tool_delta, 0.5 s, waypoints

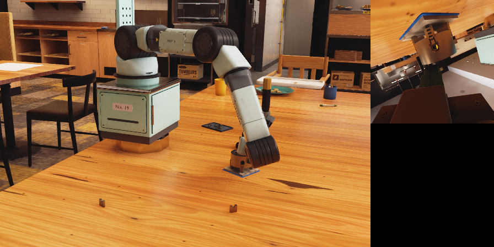R 206 413 1236, 2 25 97, -98 -19 7, 4. Camera 498, 0 27 96, 100 -1 0

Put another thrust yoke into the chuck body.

R501497500500500500496
